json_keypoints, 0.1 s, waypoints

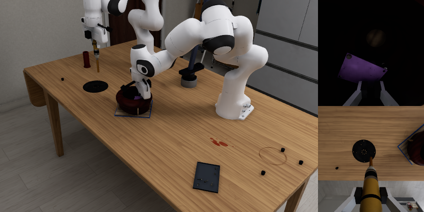R 467 -289 282, 0 0 -100, 0 100 0, 29. L 390 16 71, -8 -2 -100, -33 -94 5, 11. Camera 1236 1090 859, -57 -63 -53, -75 66 3
{"right": {"points": [466.3, -288.7, 401.8, 466.7, -313.9, 281.9, 466.5, -264.4, 281.7]}, "left": {"points": [399.0, 19.3, 190.3, 384.8, 1.6, 71.4, 395.1, 31.2, 69.9]}}

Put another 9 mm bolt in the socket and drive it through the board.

{"right": {"points": [466.9, -289.9, 402.6, 466.8, -299.3, 282.5, 466.7, -279.3, 282.6]}, "left": {"points": [398.7, 18.9, 190.2, 385.0, 2.7, 71.2, 394.3, 30.2, 69.9]}}
